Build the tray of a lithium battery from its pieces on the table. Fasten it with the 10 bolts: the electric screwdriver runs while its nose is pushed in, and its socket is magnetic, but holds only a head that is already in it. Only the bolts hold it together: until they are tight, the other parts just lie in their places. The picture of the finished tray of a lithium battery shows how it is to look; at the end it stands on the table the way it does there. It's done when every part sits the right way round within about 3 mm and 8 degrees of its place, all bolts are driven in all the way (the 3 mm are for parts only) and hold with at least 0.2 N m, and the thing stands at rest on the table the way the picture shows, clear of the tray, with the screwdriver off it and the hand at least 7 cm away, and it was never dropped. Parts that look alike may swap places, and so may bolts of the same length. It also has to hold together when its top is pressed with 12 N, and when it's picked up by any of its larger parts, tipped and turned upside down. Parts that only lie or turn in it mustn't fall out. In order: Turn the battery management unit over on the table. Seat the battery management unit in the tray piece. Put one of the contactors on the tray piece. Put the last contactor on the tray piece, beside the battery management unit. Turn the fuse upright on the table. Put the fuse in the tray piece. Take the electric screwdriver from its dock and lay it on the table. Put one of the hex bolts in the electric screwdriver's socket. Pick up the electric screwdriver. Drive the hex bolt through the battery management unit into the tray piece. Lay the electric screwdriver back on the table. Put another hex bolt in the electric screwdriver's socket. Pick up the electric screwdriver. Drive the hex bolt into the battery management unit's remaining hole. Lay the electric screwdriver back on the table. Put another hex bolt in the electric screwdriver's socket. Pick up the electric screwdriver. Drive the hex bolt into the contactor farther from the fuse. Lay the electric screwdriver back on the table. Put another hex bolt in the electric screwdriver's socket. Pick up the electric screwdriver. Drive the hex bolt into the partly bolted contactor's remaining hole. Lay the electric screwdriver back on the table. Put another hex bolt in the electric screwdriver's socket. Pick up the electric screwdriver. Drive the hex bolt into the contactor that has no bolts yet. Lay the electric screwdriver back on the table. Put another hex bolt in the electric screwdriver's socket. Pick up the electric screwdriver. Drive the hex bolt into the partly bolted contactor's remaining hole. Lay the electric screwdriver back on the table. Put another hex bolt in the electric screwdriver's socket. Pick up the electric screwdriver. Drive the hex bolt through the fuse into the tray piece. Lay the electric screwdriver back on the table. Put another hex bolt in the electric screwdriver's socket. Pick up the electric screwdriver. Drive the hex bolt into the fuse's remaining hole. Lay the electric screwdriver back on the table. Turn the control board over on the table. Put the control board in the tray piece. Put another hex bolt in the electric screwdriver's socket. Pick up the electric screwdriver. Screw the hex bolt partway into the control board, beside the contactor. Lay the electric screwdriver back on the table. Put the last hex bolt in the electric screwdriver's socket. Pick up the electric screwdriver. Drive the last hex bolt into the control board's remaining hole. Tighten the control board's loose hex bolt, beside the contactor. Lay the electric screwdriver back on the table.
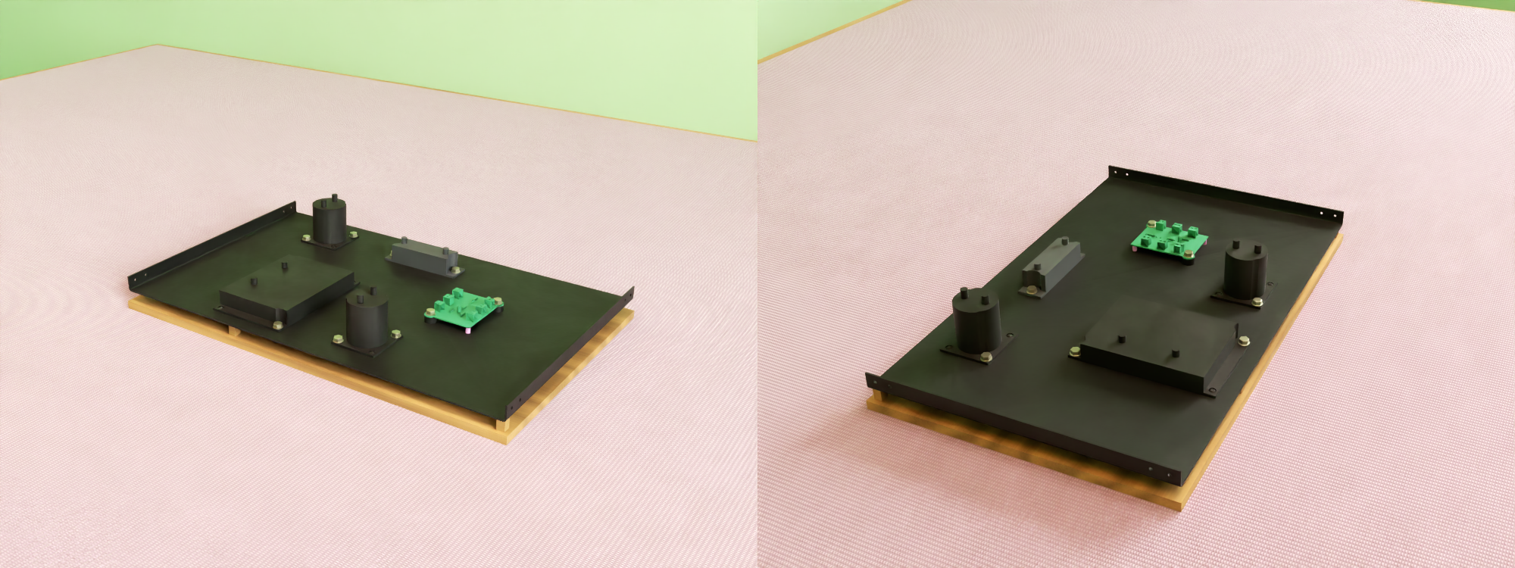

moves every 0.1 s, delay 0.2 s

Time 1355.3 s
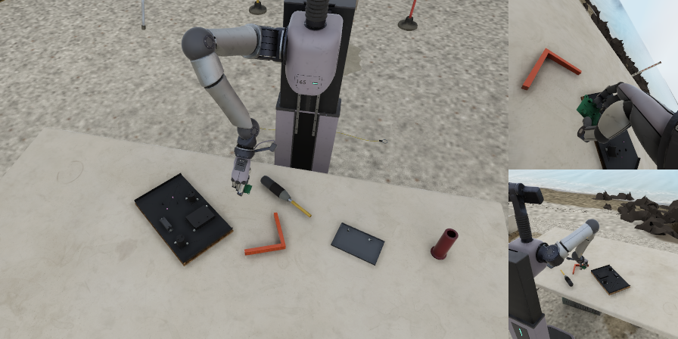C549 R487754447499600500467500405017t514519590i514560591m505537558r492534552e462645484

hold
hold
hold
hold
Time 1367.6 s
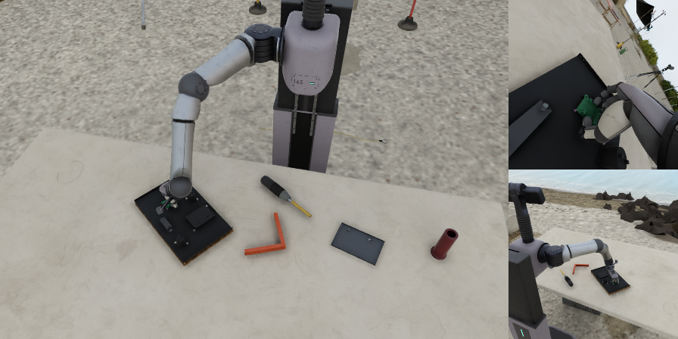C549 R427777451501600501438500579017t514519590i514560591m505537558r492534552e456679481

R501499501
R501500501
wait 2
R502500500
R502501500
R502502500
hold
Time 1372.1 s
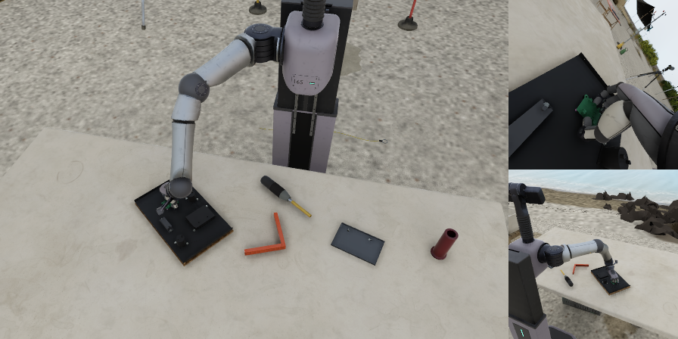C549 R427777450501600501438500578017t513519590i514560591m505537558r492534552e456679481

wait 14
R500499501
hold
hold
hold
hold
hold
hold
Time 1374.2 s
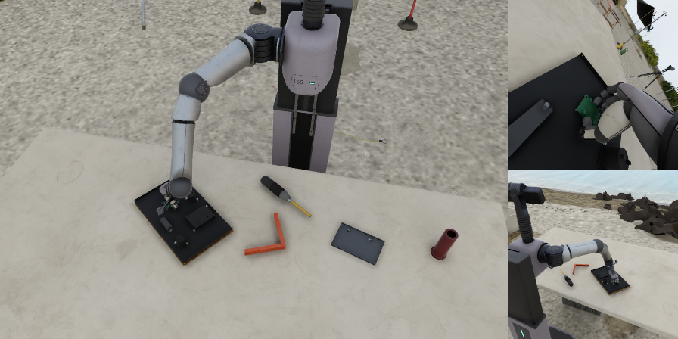C549 R427777450501600501437500578017t513519590i514560591m505537558r492534552e456679481

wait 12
R501498501
Rt500501500
Rt500501500i500499500
R501498501t500499500i500501500
Rt500497500i500503500
Rt500496500i500504500
hold
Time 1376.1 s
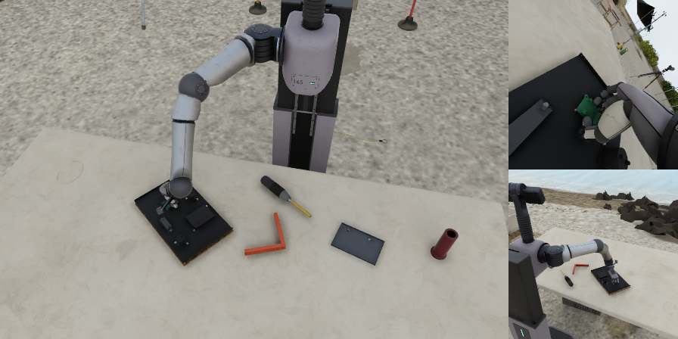C549 R427777450501600501437500578018t513519591i514561591m505537558r492534552e456679481

Rm500500502r500500502
R501499500t500499500m500500503r500500503
Rt499497500i499502500m500500504
Rr500500502
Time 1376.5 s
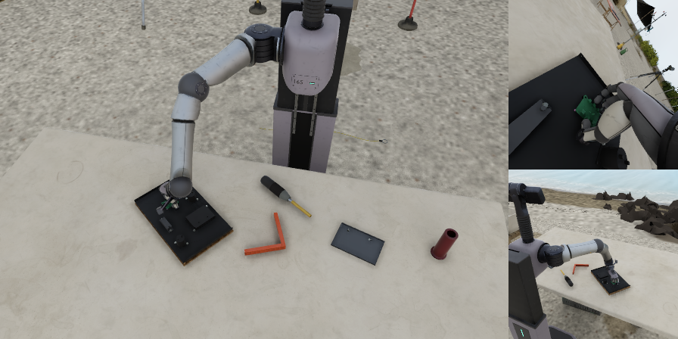C549 R427777451501600501437500578023t513515591i514564591m505537559r492534553e456679481

Rt500497500
Ri500501500m500500501
Rt500498500i500502500
hold
hold
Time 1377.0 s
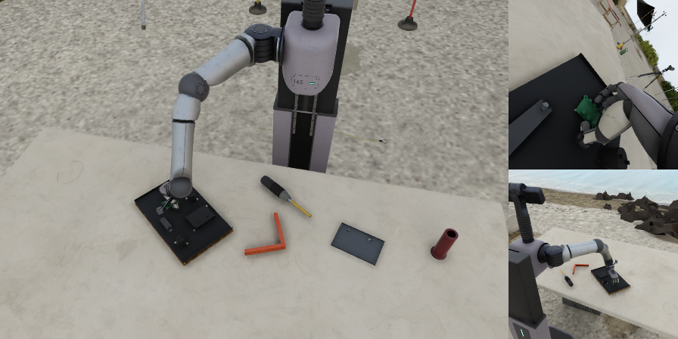C549 R427777450501600501437500578029t513511591i513568591m505537562r492534555e456679481

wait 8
R501497501
R501490501
R500480501
R500469500
R500463499
R501471499
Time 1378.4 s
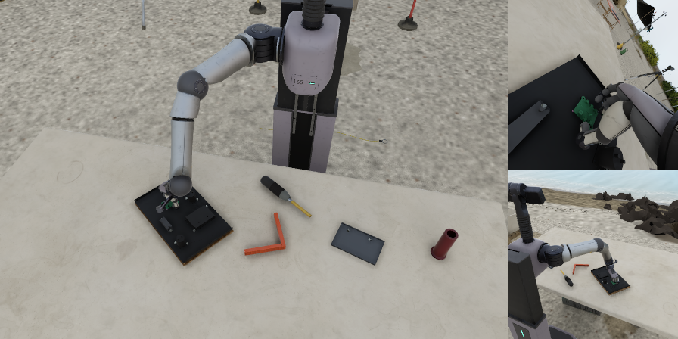C549 R427773451501600501437500578029t513511591i513568591m505537562r492534555e454674482

R501484500
hold
hold
hold
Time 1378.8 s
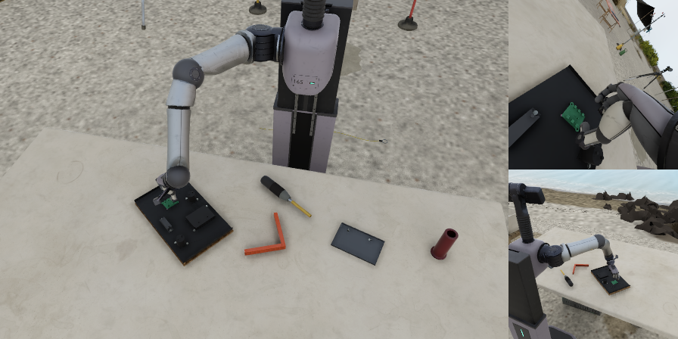C549 R427764450501600501437500578029t513511591i513568591m505537562r492534555e453669484

hold
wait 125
R501495501
R500489502
R500487502
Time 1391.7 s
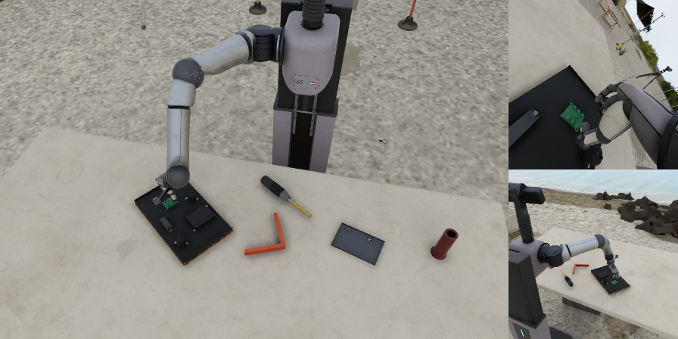C549 R427764450501600501437500578029t513511591i513568591m505537562r492534555e453669484

R500490502
hold
hold
hold
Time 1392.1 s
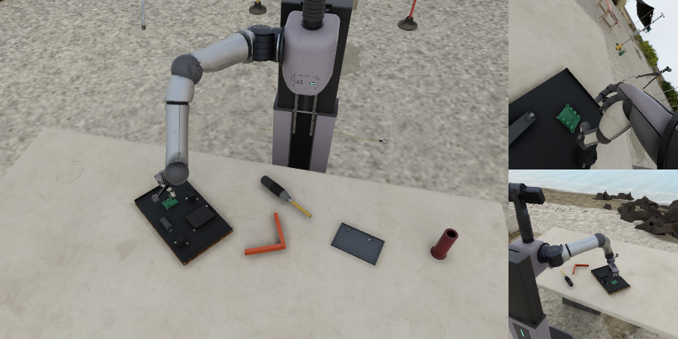C549 R426761451501600501437500578029t513511591i513568591m505537562r492534555e452666485

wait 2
B500501500
B497509500
B493524499
B489538498
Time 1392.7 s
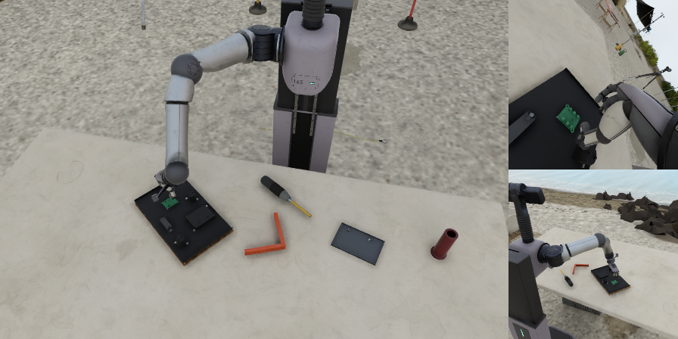C549 R427762451501600501437500578029t513511591i513568591m505537562r492534555e454666486

B486547498
B484551498
B485550498
B487543498
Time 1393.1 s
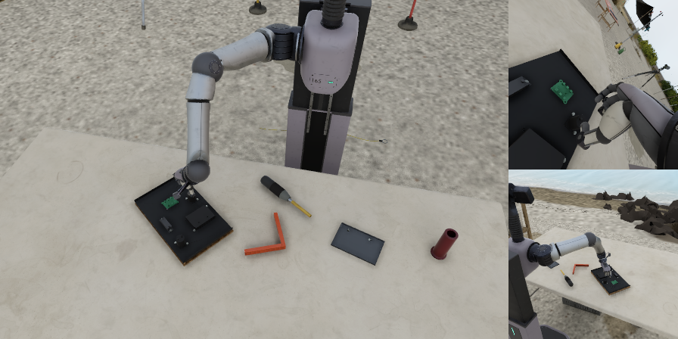C549 R448761453501600501438499578029t513511591i513568591m505537562r492534555e473666488

B490531498
B495516499
hold
hold
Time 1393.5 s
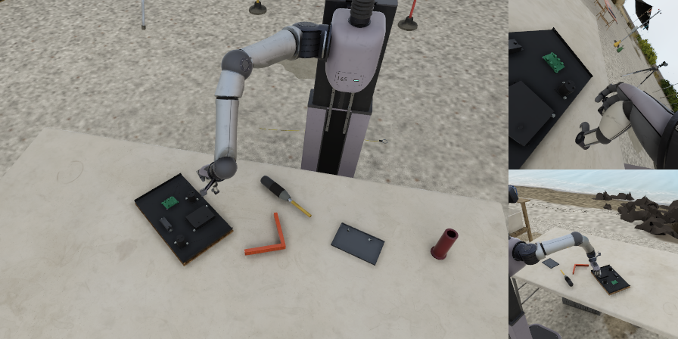C549 R463760455500600501438499579029t513511591i513568591m505537562r492534555e488666489

hold
hold
hold
hold
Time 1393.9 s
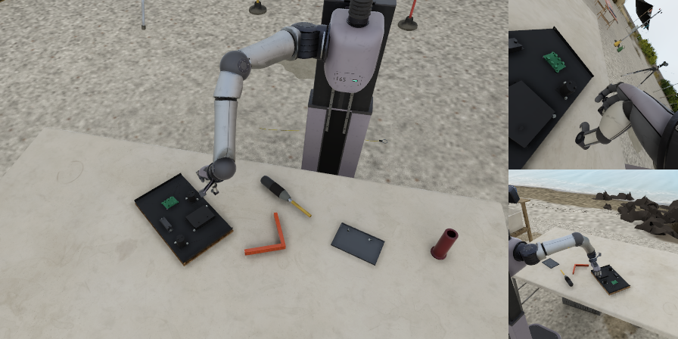C549 R461761455501600501438500579029t513511591i513568591m505537562r492534555e487666489

hold
hold
hold
hold
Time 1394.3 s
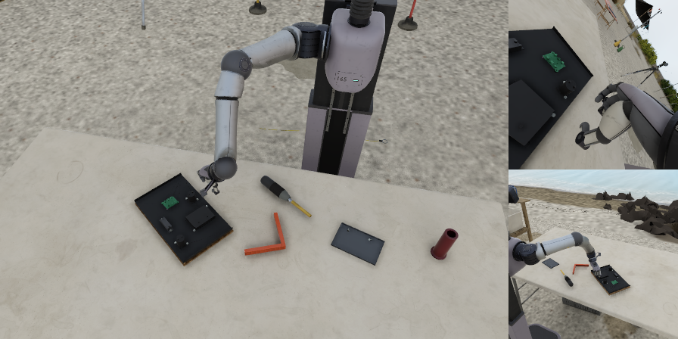C549 R461761455501600501438500579029t513511591i513568591m505537562r492534555e487666489

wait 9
R501498500t500502500i500497500
R501491500t501512500i501489501
R501483500i501488501
R500483501t502510499i502488500
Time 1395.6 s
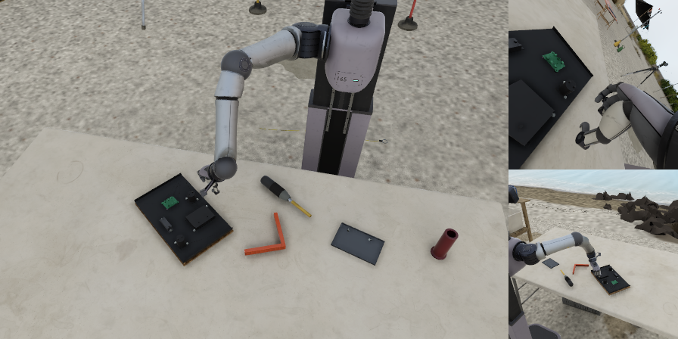C549 R461760454501600501438500579024t513514591i513564591m505537562r492534555e487666489

Rt501505500i501494500
Rt501503500i501495500
R501498500t500504500i500497500
Rt499497499i500496499
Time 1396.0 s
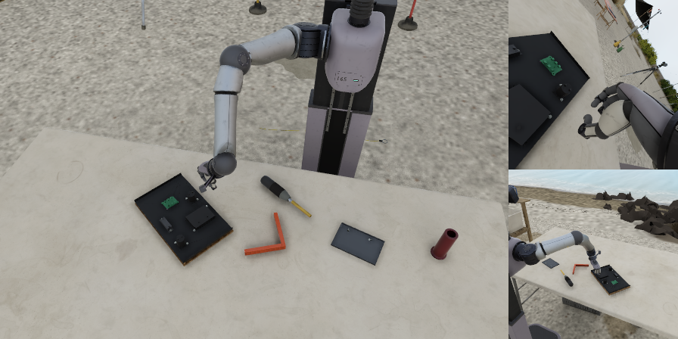C549 R461756455501600501438500579008t514524591i515553592m505537562r492534555e487663491

Rt500505497i501490495m500500498r500500499
Rt501513493i503484490m500500497r500500497
Rt503519490i504482488
R503500498498501501500t502514493i502490494m500500497
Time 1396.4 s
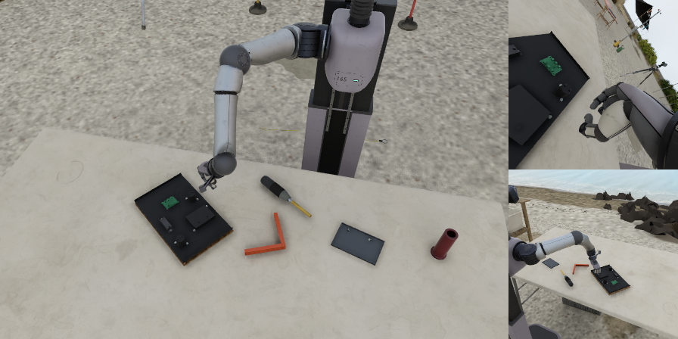C549 R461756455501600501438500579000t514529588i517543587m505537561r492534554e487663491

R507501494496504501500t500496504i498509505m500500502r500500503
R511503490493507502500m500500502
R516504485489510502500
R522506481486514503500m500500502
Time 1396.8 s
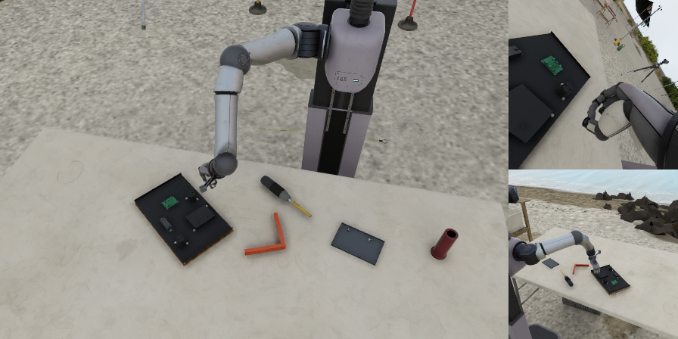C549 R463757453500600497441502581000t515531589i516546590m505536561r492534555e487663490

R527507476483517502500
R533508473481521502500
R538508472479525501500
R545508470478529499500
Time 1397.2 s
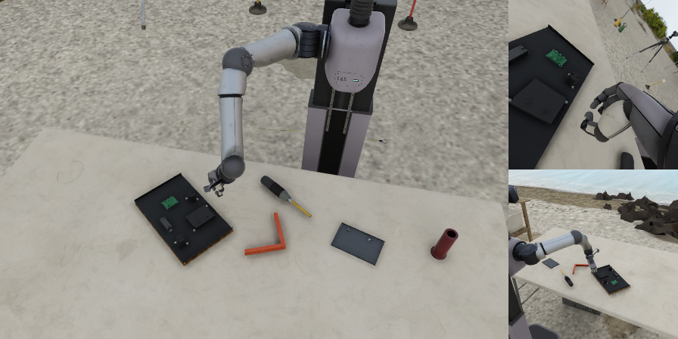C549 R471760444494598479458516589002t515528591i515550592m505536562r492534556e489664488

R550508470477533497500
R555507470477537495500
R560507472479540493500
R564505474481543490500e510507490
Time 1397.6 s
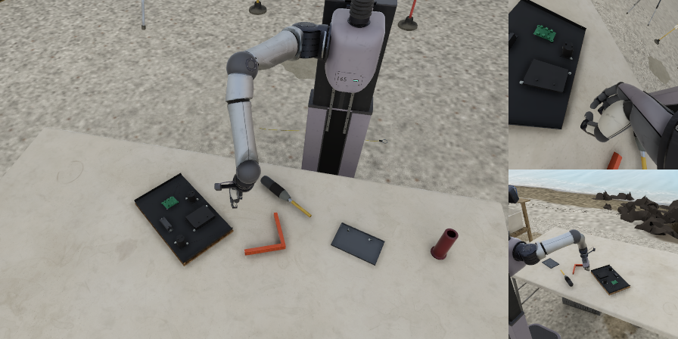C549 R487762432484589458493541591003t515528591i515550592m505536562r492534556e493665484

R568504477483545487500
R572503481486546485500
R575501484489547482500e512507490
R576499487493547480500
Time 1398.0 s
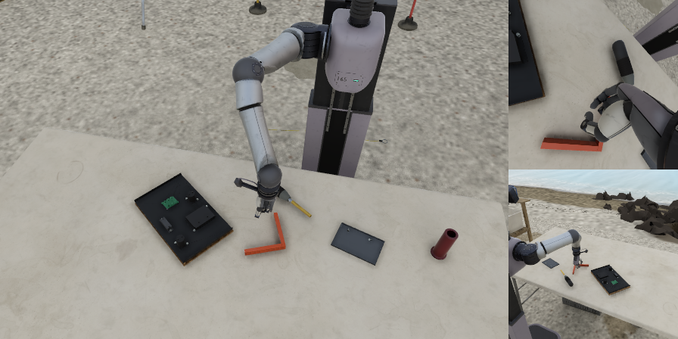C549 R508764423471583452543556571003t515528591i515550592m505536562r492534556e497667480

R577497490496546478500e511508491
R576494493499545477500
R574492496502542477500e510507492
R570491498505539477500
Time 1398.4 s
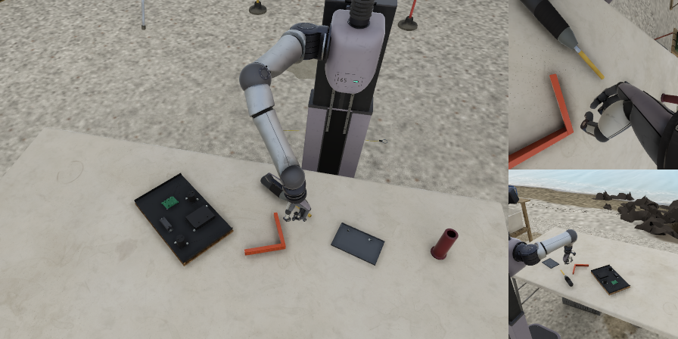C549 R534763419467588464585544531003t515528591i515550592m505536562r492534556e502669476

R565489500507536477500e509508494
R560488501509532478500
R553487502509528480500e507507496
R546487502509524483500
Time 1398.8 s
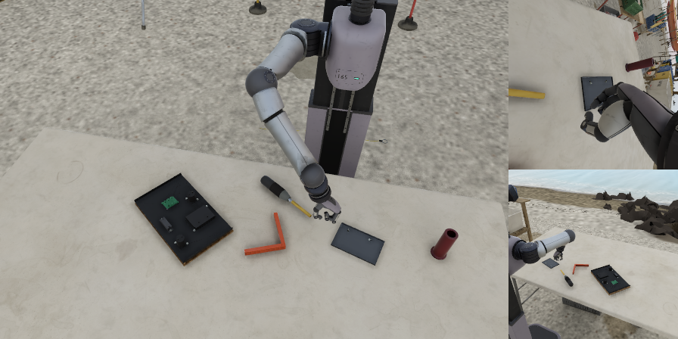C549 R556761419480597484598518491003t515528591i515550592m505536562r492534556e506671473

R538488502508520486500
R530489502507515488500e504504498
R522493501505511491500
R513496501
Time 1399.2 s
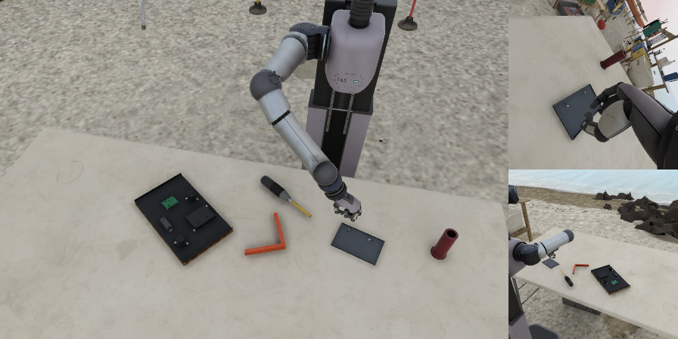C549 R570757420496600497594503467003t515528591i515550592m505536562r492534556e508672472

hold
R503499501
hold
hold
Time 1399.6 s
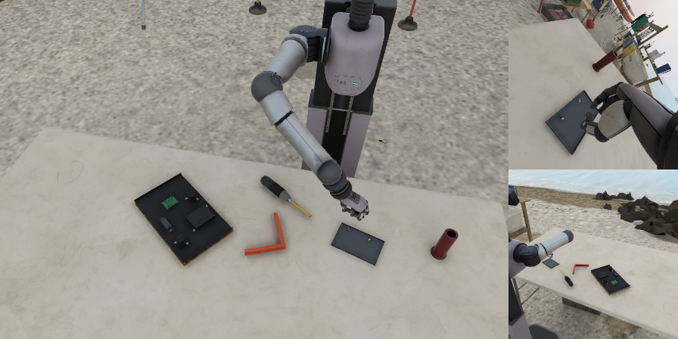C549 R574756420500600499593500462003t515528591i515550592m505536562r492534556e509673472

R500499501500500500500
hold
R500501501
R501512500
R502525500
R502535500
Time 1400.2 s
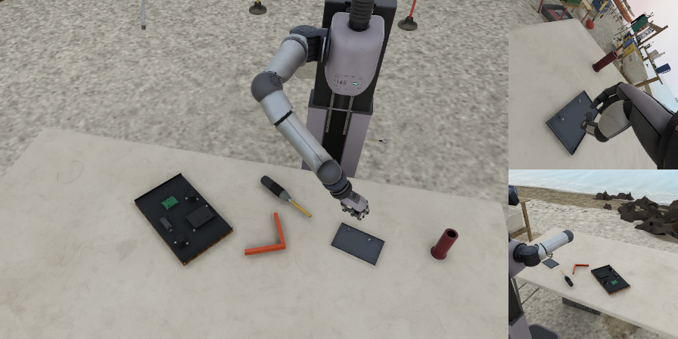C549 R574756420500600499593500462003t515528591i515550592m505536562r492534556e509673472

R500538501
R500528501
R500515501
hold
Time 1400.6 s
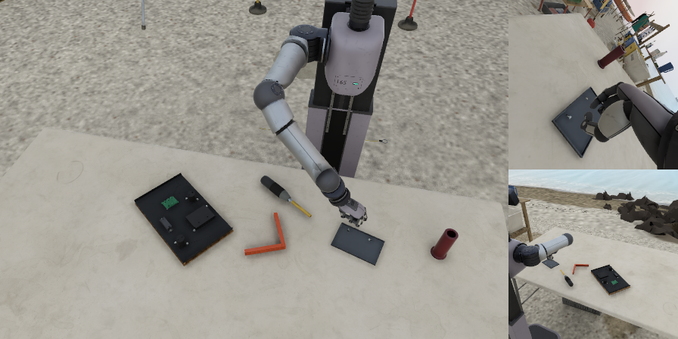C549 R574768420500600500593500462003t515528591i515550592m505536562r492534556e511682471

hold
hold
hold
hold
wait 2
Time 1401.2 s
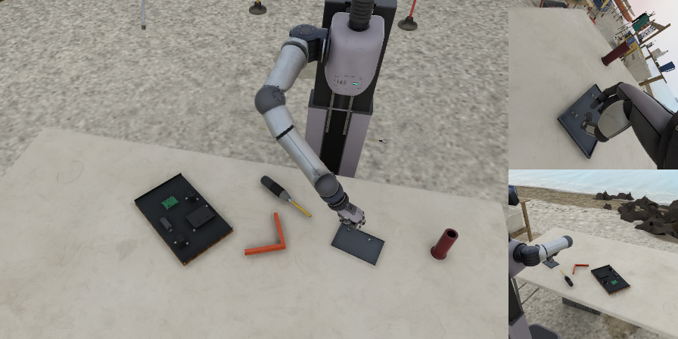C549 R574770420500600499593500462003t515528591i515550592m505536562r492534556e511683471

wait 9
R501502501
R502511501500501500500
R502521502500503500500
R502526502
R501525502500502500500
R501516501500501500500
